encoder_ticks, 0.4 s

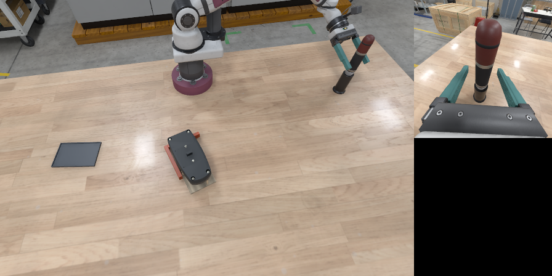R joints -95 66 61 -97 81 -81, 163 581 137, 88 23 -42, 25 -97 0, 69. Camera 769 -24 697, -56 5 -83, 14 99 -3
963,2799,2743,939,2970,1123,69

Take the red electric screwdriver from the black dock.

963,2799,2744,937,2970,1125,0
